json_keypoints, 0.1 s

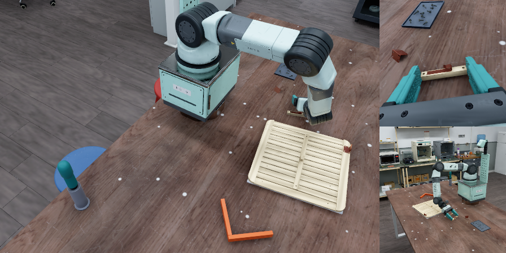R 360 237 26, -35 79 -50, 91 41 1, 78. Camera 485 -837 903, -37 57 -73, 84 54 0
{"arm": {"points": [402.6, 141.4, 85.2, 315.7, 216.4, 25.3, 404.7, 256.6, 26.1]}}

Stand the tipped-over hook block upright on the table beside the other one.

{"arm": {"points": [402.6, 141.4, 81.3, 320.2, 218.5, 21.4, 400.1, 254.5, 22.0]}}
